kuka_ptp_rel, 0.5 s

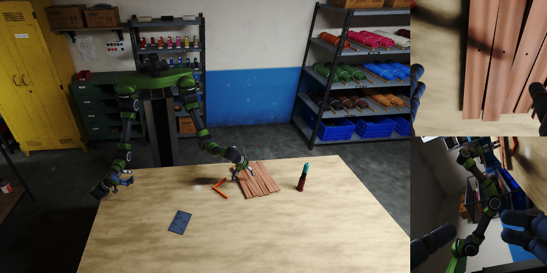R joints 24 33 62 134 -101 124, 606 -238 979, -11 99 4, -21 1 -98, 46, tips 0 -32 129, 12 31 130, -12 31 131. L joints 14 42 73 -46 -97 -116, 678 462 846, 2 13 -99, 0 99 13, 126, tips 0 71 146, 12 -72 147, -12 -73 147. Torso joints 458. Base. Camera 1756 -71 2000, -80 20 -57, 25 97 -1

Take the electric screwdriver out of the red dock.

R: GRIP(45.8)
L: PTP_REL {A1 0.98, A2 0.52, A3 1.56, A4 1.53, A5 0.10, A6 -3.29}
L: GRIP(119.5)
L: SET_thumb({thumb_x 0.0, thumb_y -8.5, thumb_z 2.4})
L: SET_index({index_x 0.0, index_y 7.0, index_z 1.6})
L: SET_middle({middle_x 0.0, middle_y 6.8, middle_z 1.7})
